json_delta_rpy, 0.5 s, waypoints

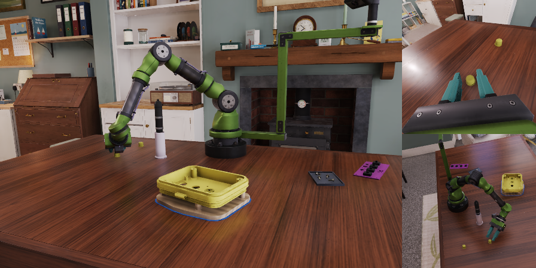R 186 -399 39, -64 -58 -50, -67 74 1, 36. Camera 1210 401 343, -90 -38 -20, -38 92 -2

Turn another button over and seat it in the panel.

{"arm": {"position": {"x": -5.0, "y": -4.3, "z": -15.5}}}
